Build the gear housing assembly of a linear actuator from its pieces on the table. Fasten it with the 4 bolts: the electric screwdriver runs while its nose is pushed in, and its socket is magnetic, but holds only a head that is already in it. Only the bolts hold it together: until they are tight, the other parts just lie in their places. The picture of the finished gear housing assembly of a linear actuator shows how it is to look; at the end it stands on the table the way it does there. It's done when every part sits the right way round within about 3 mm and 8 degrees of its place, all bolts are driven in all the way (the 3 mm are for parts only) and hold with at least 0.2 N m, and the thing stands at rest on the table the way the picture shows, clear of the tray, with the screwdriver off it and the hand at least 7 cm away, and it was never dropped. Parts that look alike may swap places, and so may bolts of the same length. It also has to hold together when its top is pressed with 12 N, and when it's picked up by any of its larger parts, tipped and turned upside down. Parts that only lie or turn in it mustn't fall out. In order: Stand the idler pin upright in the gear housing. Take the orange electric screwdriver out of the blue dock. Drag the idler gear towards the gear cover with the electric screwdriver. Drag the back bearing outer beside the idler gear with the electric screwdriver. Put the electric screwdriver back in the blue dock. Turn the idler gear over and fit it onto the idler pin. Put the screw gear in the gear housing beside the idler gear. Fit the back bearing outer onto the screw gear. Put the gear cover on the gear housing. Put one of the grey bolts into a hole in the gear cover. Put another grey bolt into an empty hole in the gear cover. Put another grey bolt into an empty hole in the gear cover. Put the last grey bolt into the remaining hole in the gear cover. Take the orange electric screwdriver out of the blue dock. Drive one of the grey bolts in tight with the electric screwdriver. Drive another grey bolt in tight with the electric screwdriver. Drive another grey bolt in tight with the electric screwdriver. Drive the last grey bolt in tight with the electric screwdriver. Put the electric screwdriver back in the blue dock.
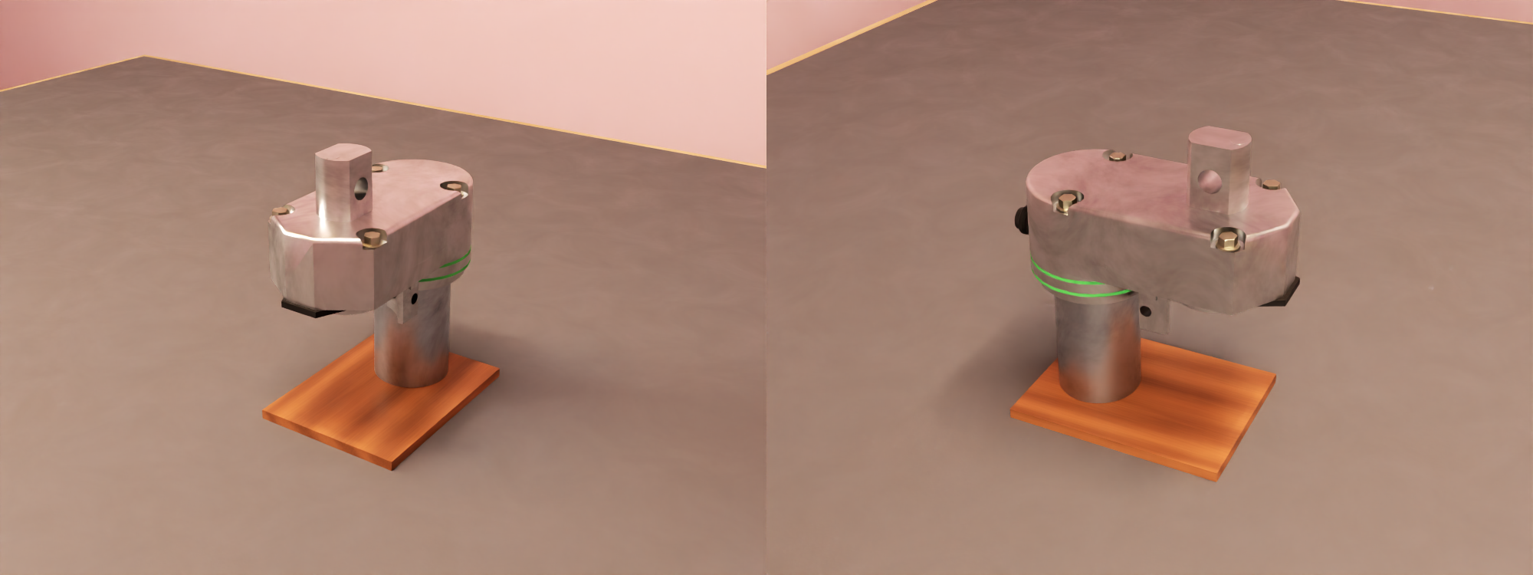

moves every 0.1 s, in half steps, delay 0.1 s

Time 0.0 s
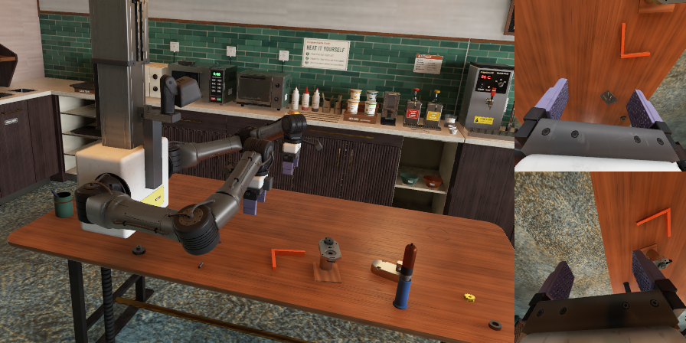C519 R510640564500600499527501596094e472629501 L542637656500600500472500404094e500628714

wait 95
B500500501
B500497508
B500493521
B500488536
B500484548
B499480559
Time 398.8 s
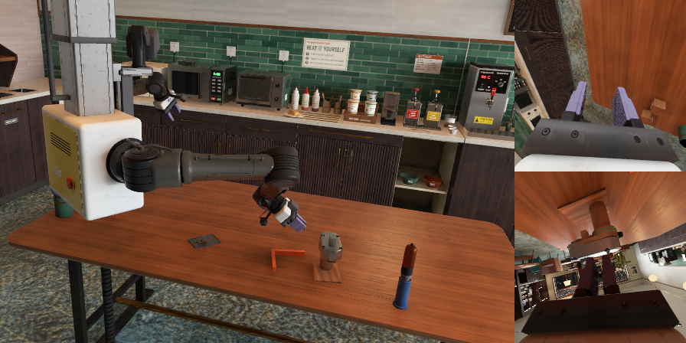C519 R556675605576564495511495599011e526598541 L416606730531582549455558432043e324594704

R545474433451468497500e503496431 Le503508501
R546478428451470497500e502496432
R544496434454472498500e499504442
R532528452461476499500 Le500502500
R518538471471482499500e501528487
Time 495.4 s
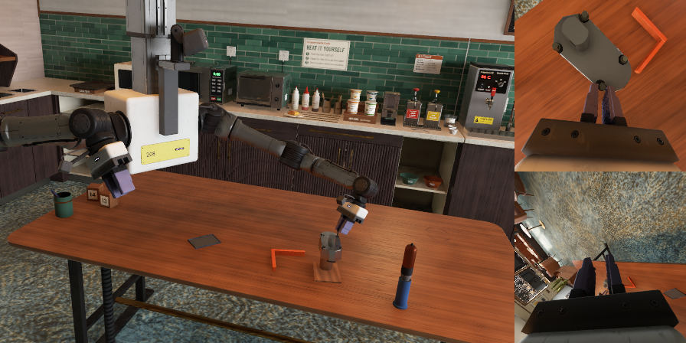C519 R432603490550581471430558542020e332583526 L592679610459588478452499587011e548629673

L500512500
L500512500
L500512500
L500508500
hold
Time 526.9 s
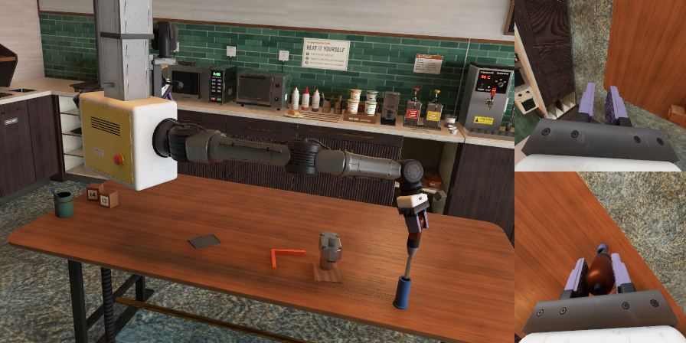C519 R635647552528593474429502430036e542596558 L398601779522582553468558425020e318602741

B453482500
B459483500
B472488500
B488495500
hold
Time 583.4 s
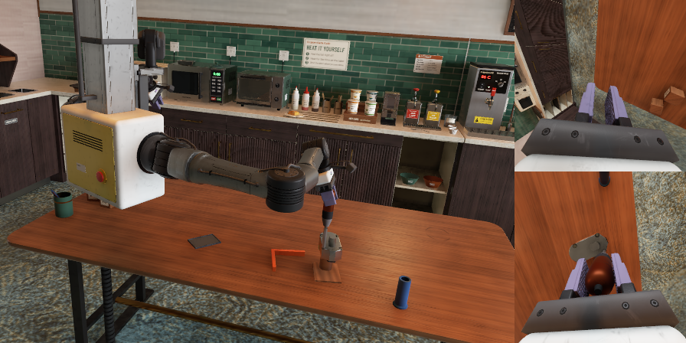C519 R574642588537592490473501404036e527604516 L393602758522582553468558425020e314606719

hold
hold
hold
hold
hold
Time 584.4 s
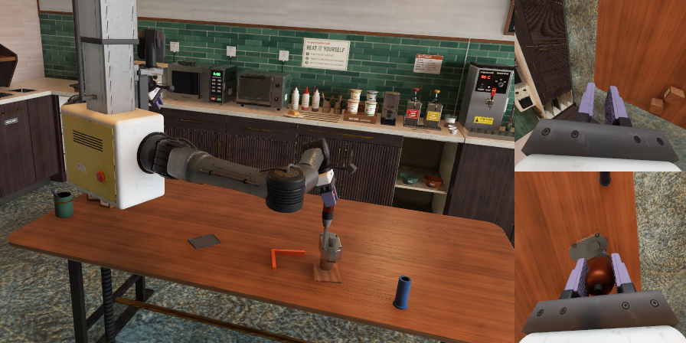C519 R574643587537593491474501404036e527604516 L393602758522582553468558425020e314606719

R497514499
hold
R497512499500500500500
hold
R497514499
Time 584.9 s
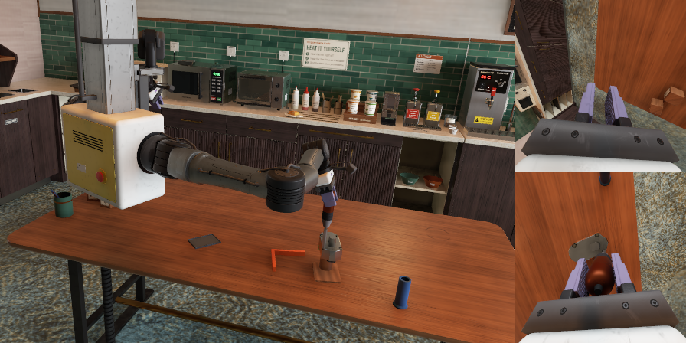C519 R574643587537593491474501404036e527604515 L393602758522582553468558425020e314606719

hold
hold
hold
hold
R498512501499500503500
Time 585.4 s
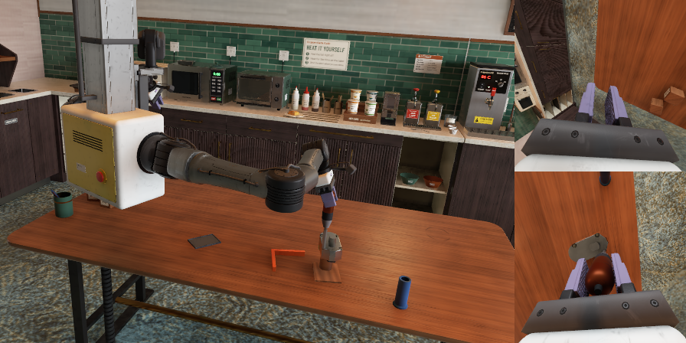C519 R574643587537593491474501404036e527604515 L393602758522582553468558425020e314606719

hold
R498500501500500500500
hold
hold
hold
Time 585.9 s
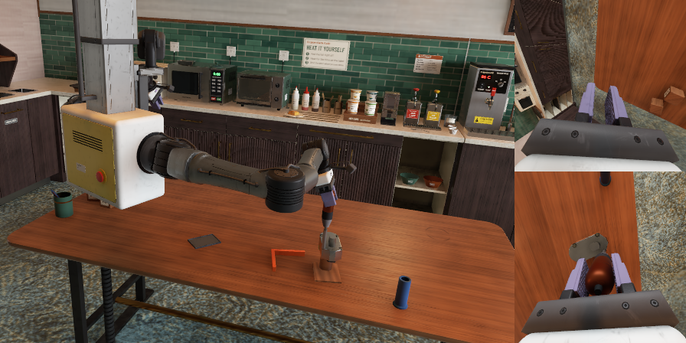C519 R573643588537592491474501403036e527605515 L392602758522582553468557425020e314606719

hold
hold
R498504501
hold
hold
hold
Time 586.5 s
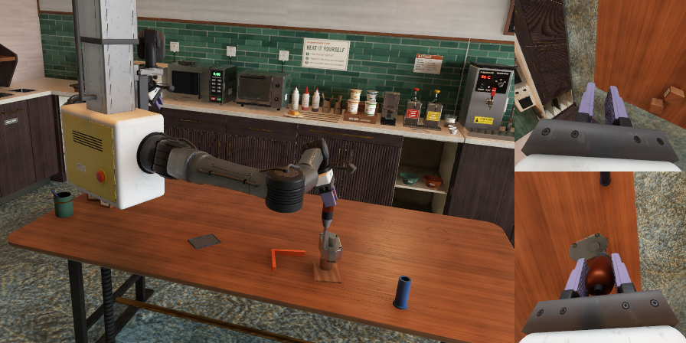C519 R573643588537592491474501403036e527604515 L393602758522582553468557425020e314606719

hold
hold
hold
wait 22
R498496501
R498486501
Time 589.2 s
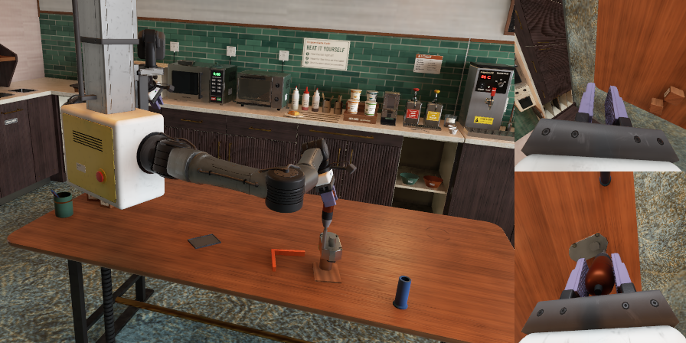C519 R573643588537592491474501403036e527604515 L393602758522582553468557425020e314606719

R498476501
R500464500
R503460503501496502500
R507456506501490502500
R511444517500482500500
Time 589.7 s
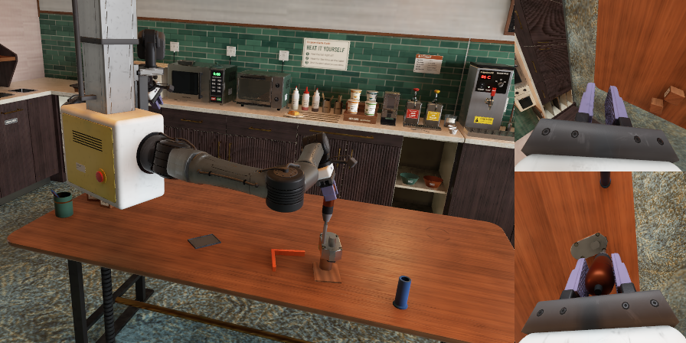C519 R573636588536593491475501403036e527604516 L392602758522582553468557425020e314606719

R522432532500474500500
R536440554500466500500
R551464574502462499500
R553498578502462499500
R546528567501464497500
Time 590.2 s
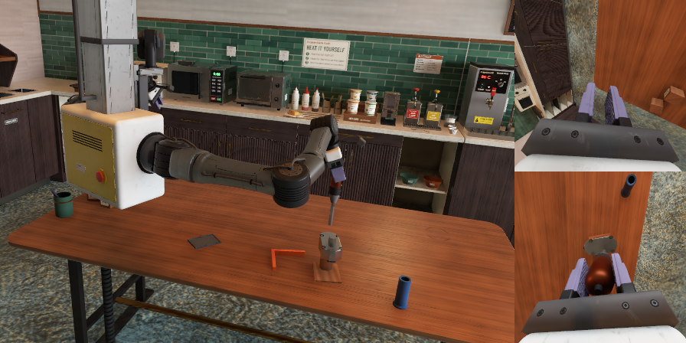C519 R581623598537593501500501400036e532604526 L392602758522582553468557425020e314606719

R532546545499472498500
R519550524499480498500
R509542511501488497500
R503532503501494497500
R500524500
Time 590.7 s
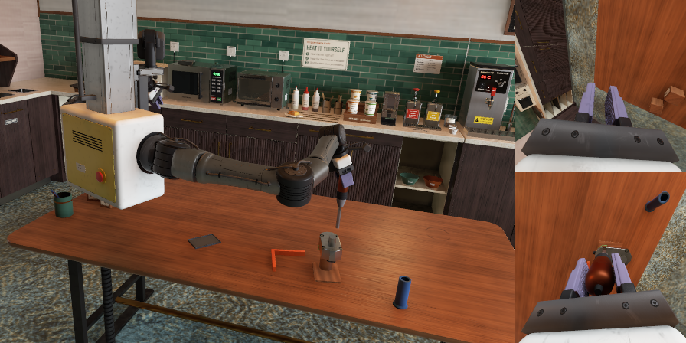C519 R588633609537593510523502403036e535608533 L392602758522582553468557425020e314606719

R499518498
R500512500
R502504499
hold
hold
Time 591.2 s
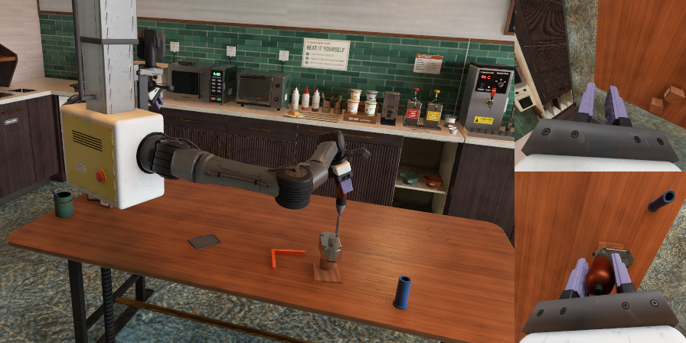C519 R588638609537592510524502403036e535609532 L392602758522582553468557425020e314606719

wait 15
R500498500
R502500499
R504502498
hold
R502500499
hold
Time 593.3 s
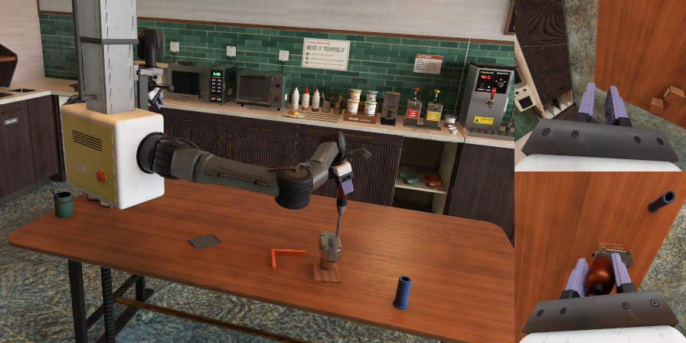C519 R589638609537592510524502403036e535609532 L392602758522582553468557425020e314606719

hold
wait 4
R500500500
R500504500
R500506500
R500506500
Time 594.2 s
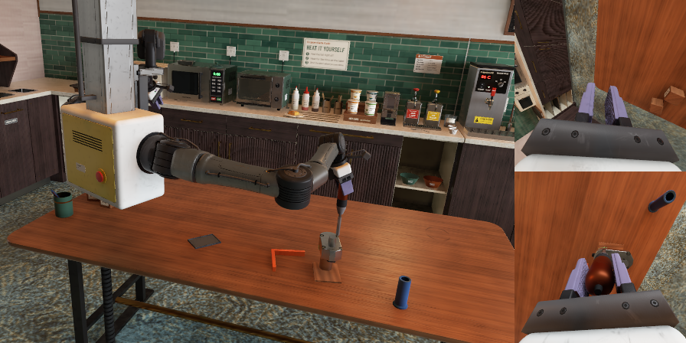C519 R589639609537592510524502403036e535609532 L392602758522582553468557425020e314606719

R500506500498500501500
hold
R500506500
hold
R499506498
R497506497
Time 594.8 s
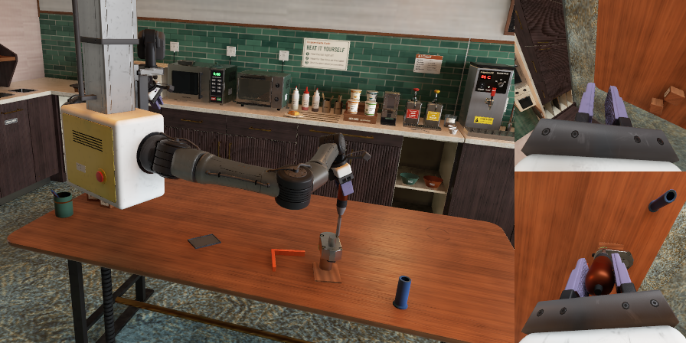C519 R589640609537593510524501403036e535609532 L392602758522582553468557425020e314606719

R500504500
hold
R501506502
R500506500
hold
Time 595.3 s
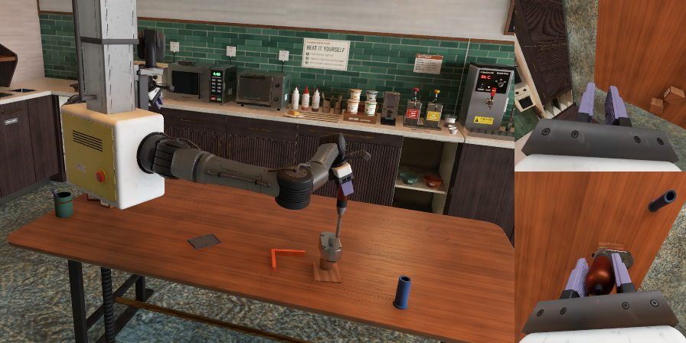C519 R589640609536593510524501403036e535609533 L392602758522582553468557425020e314606719

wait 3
R500506500
R500508500500500500500
R500510500501500502500
R498512501
R498512501
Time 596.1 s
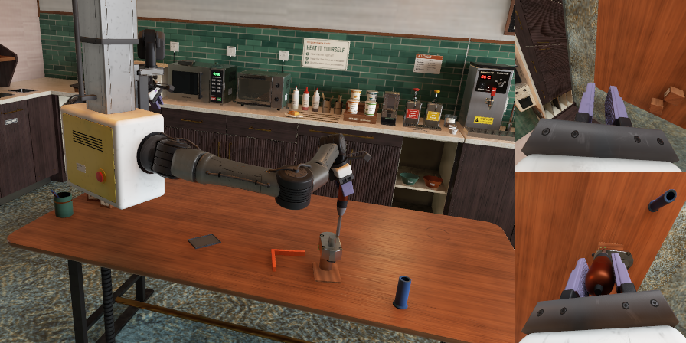C519 R589640609536593510524501403036e535609533 L393602758522582553468557425020e314606719

R498512501498500501500
R497512499
R497510499
R499512498
R497512499
